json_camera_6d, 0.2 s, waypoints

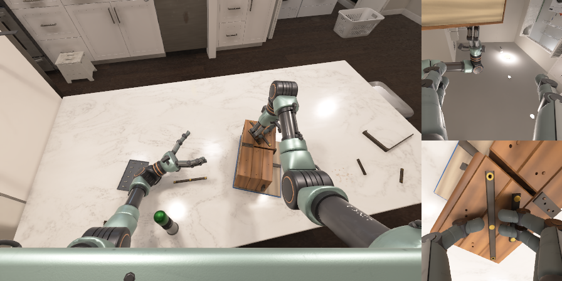R 219 -25 794, -7 58 81, -88 35 -33, 18, tips 0 -18 130, 12 16 131, -12 16 131. L -67 25 744, 84 -54 2, -46 -71 53, 126, tips 0 75 145, 12 -74 147, -12 -74 147. Base. Head 0 56. Camera 785, 0 -56 -83
{"right": {"position": [0.219, -0.025, 0.794], "rotation": [0.470, 0.740, -0.482, -0.880, 0.346, -0.326], "gripper": 0.018, "thumb": [0.000, -0.018, 0.130], "index": [0.012, 0.016, 0.131], "middle": [-0.012, 0.016, 0.131]}, "left": {"position": [-0.067, 0.025, 0.744], "rotation": [0.271, 0.458, 0.847, -0.463, -0.709, 0.531], "gripper": 0.126, "thumb": [0.000, 0.075, 0.145], "index": [0.012, -0.074, 0.147], "middle": [-0.012, -0.074, 0.147]}, "base": [0.000, 0.000, 0.000], "head": [0.001, 0.977]}

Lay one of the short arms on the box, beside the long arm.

{"right": {"position": [0.219, -0.031, 0.784], "rotation": [0.470, 0.740, -0.481, -0.880, 0.346, -0.326], "gripper": 0.021, "thumb": [0.000, -0.020, 0.130], "index": [0.012, 0.018, 0.131], "middle": [-0.012, 0.019, 0.131]}, "left": {"position": [-0.067, 0.026, 0.744], "rotation": [0.270, 0.458, 0.847, -0.463, -0.709, 0.531], "gripper": 0.126, "thumb": [0.000, 0.075, 0.145], "index": [0.012, -0.074, 0.147], "middle": [-0.012, -0.074, 0.147]}, "base": [0.000, 0.000, 0.000], "head": [0.001, 0.979]}
